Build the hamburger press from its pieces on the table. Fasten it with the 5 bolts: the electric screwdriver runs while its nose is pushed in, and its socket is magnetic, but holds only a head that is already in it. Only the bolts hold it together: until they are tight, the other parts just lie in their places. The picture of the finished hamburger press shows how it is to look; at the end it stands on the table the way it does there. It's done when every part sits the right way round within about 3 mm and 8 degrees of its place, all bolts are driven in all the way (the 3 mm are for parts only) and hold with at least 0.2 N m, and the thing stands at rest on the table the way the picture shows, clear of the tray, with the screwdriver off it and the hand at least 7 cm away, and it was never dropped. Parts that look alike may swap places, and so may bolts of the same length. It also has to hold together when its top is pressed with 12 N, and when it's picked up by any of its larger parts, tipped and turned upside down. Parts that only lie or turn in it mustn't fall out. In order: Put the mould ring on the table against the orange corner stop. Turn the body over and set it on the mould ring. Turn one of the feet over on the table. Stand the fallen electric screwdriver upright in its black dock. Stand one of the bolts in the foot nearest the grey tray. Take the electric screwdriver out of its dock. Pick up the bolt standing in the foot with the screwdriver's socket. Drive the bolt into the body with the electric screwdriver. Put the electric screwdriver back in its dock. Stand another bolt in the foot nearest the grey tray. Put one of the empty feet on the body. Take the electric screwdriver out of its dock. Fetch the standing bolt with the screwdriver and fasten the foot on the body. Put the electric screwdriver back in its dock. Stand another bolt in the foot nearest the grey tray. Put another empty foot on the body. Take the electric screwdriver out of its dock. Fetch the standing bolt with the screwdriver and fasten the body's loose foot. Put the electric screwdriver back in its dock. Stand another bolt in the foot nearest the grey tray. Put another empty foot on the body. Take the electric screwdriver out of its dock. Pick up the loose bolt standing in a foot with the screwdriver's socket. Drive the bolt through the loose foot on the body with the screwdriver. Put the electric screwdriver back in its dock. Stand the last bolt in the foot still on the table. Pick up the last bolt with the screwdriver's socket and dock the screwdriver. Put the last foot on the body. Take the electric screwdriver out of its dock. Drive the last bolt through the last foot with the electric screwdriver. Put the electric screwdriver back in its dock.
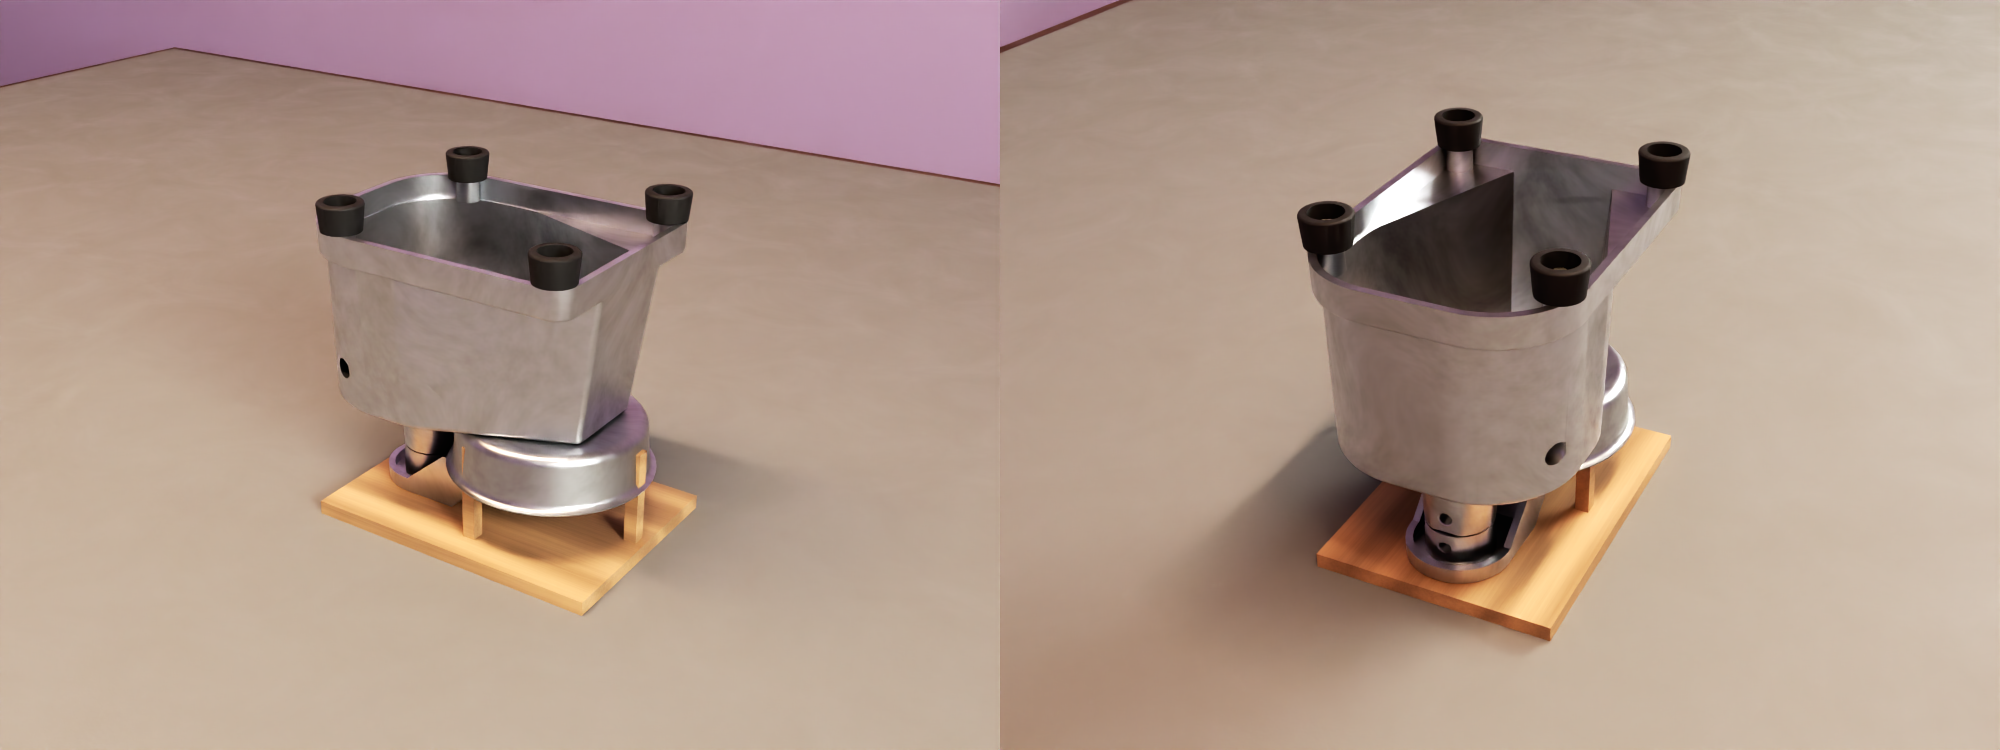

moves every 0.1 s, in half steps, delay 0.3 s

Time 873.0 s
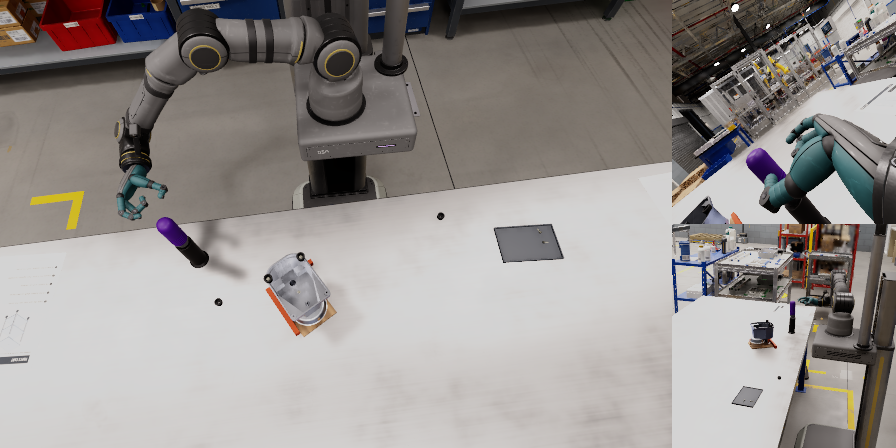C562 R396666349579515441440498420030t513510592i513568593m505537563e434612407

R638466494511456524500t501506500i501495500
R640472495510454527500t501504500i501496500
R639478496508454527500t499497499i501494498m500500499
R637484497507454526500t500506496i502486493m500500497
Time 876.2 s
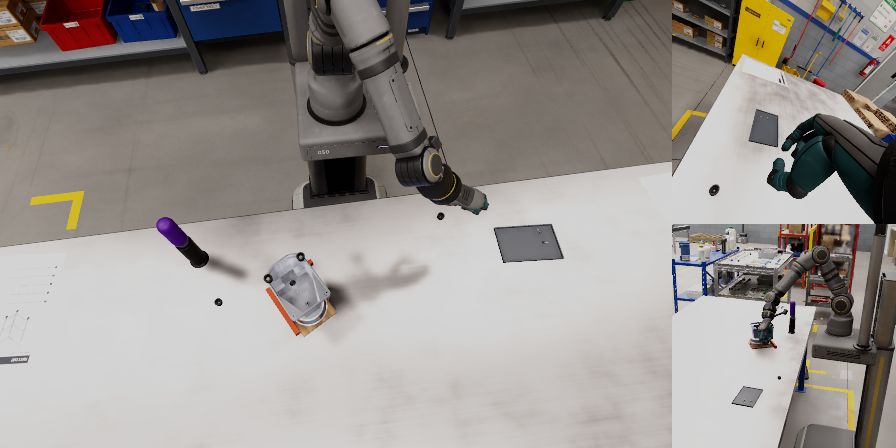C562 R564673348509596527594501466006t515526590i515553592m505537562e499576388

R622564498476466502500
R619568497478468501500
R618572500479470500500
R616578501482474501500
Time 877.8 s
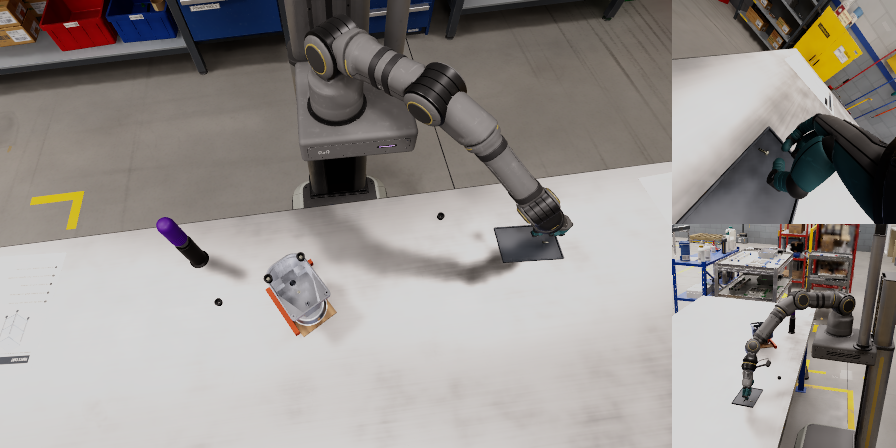C562 R622712348499600499599501512006t515526590i515553592m505537562e540623377

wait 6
R499500503500498500500
R498504505500496500500
R499510512500492500500
R499514514500488500500
R498516517500488500500
R499516519500488500500
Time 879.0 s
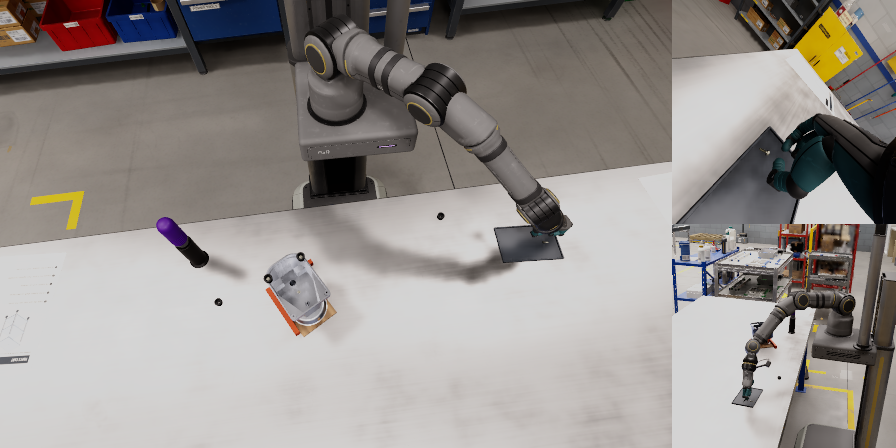C562 R622712349499600499599501513006t515526590i515553592m505537562e540623377

R499516514
R499512510
R499508503
R498504501
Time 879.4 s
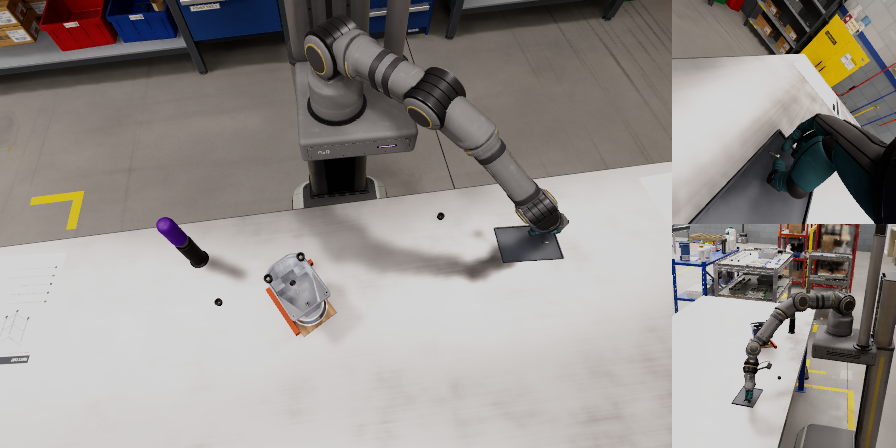C562 R622715351499600499598501519006t515526590i515553592m505537562e540625377

hold
hold
hold
hold
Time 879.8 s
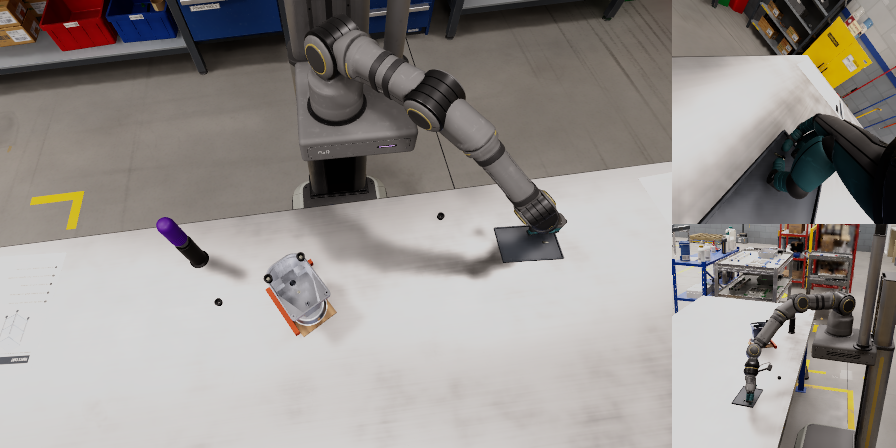C562 R622717352499600499598501520006t515526590i515553592m505537562e541626377

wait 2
R497500499
hold
Ri499500500
Ri500499500
R500502500t500503499i500497499m500500499
Rt500505498i501495498m500500497
Rt501506498i501495498
R497500499i501496498m500500497
Rt500503499i500497499m500500497
Rt500501500i500499500
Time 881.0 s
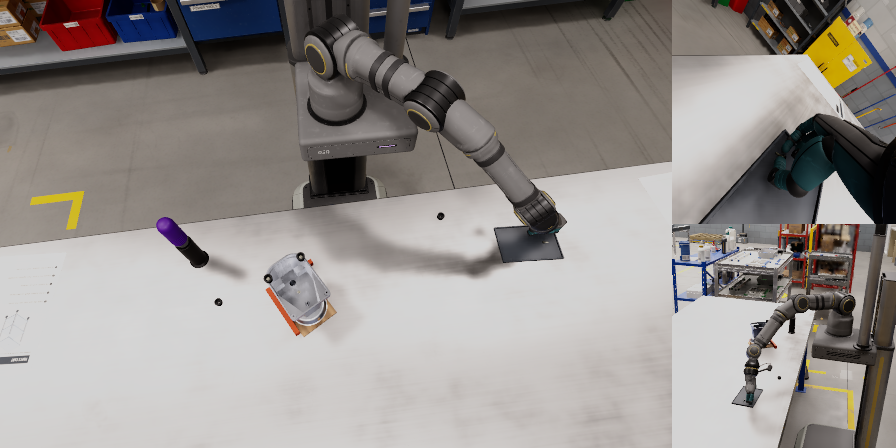C562 R622717352499600499598501520001t515529589i515549590m505537560e541627377

Rt500503500i500498500m500500497
R498500501i500498500
R498502501t500503500i500497500m500500498
Rt500503499m500500498
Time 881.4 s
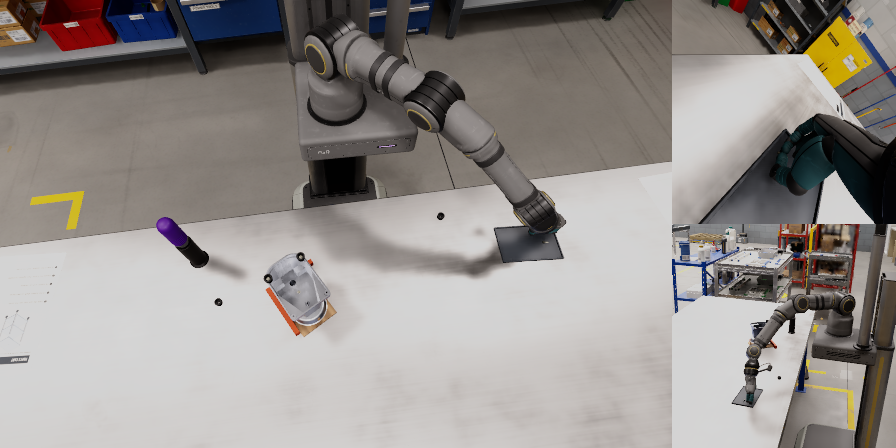C562 R622717352499600499598501520000t515533588i516546589m505537557e541627377

Ri501496499
Rm500501498
R497502499500498500500t500504499
hold
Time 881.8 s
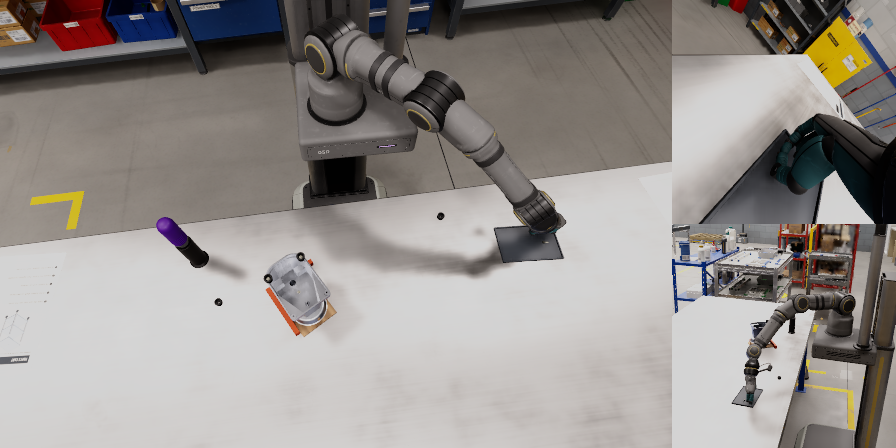C562 R622717352499600499598501520000t515534589i516546590m505537554e541627377

hold
hold
hold
Re491508491
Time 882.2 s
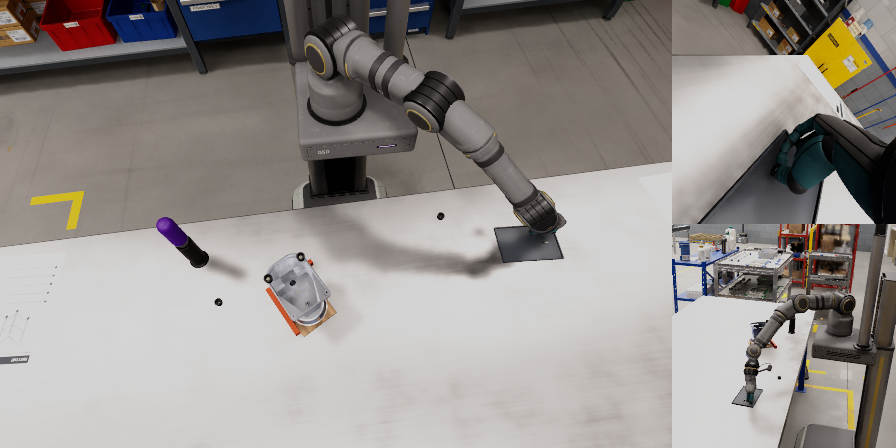C562 R622717352499600499598501521000t515534589i516545590m505538553e541627377

R498500501t500503499i500497499
R500494500t500502499
R501486497i500498500m500500501
R501478493t500501499i500498499
R500474491
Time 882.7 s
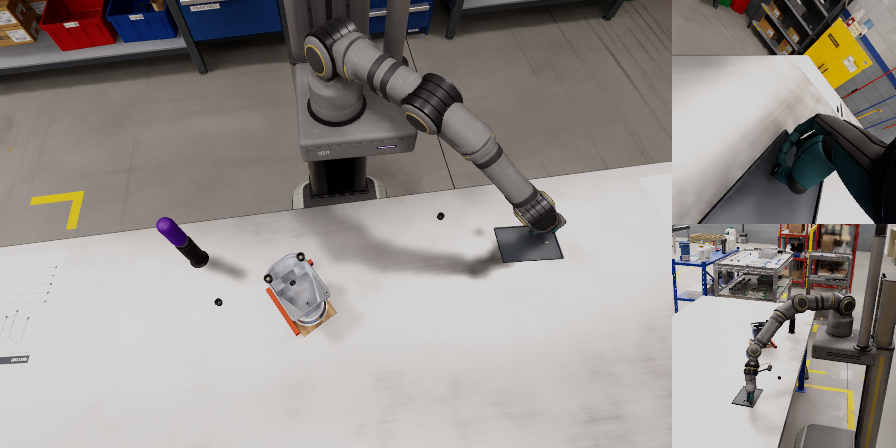C562 R622717352499600499598501521000t515534589i516545590m505538553e540627376

R499472489t500502500
R500474491m500500501
hold
R498490496
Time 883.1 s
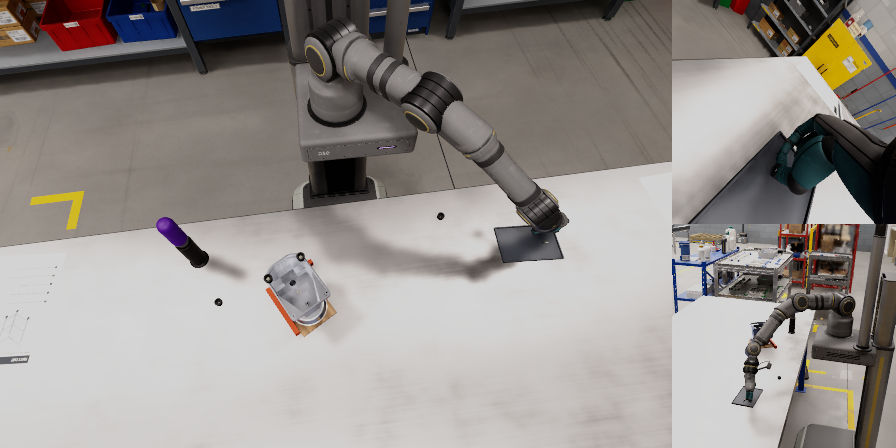C562 R623714351499600499598501521000t515534589i516545591m505537554e539626376

Rt501502499m500500501
R499498498
hold
hold
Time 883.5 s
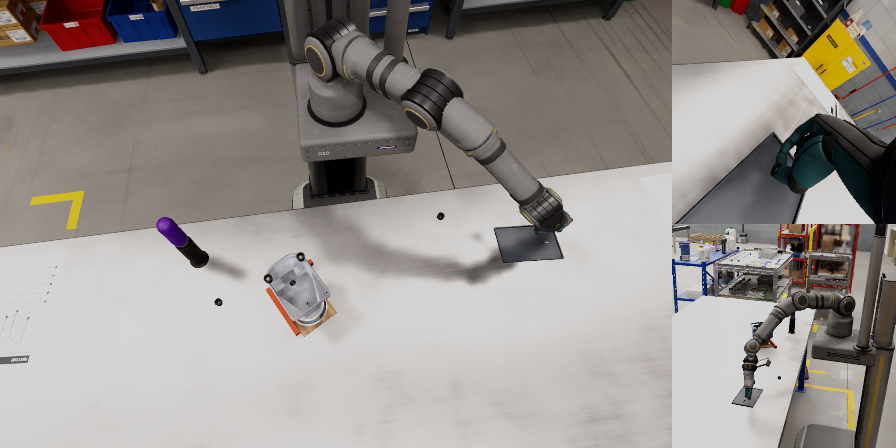C562 R623712350499600499598501521000t515534590i516545591m505537554e539624376

Rt500502499
hold
hold
hold
hold
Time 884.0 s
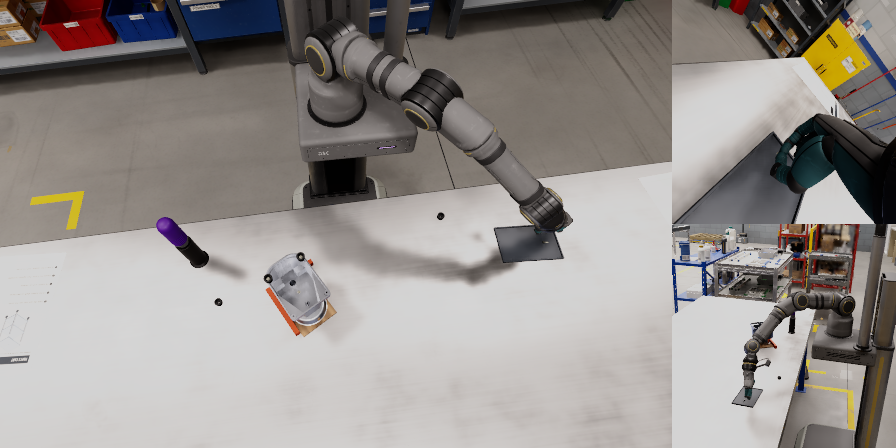C562 R623712350499600499598501521000t515534590i516545591m505537555e539625376

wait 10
R497496499
R489484501
R478466505500498500500
R450454509500492500500
R421450513502486499500
R396460518502482499500
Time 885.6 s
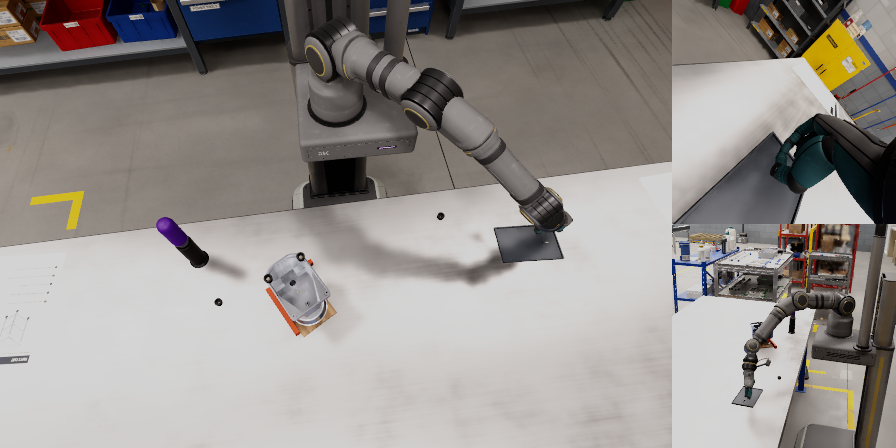C562 R622711350499600499598501521000t515534590i516545591m505537555e539624376

R382470521502478499500
R376482526501476502500
R372488528501476502500
R372494528501476502500
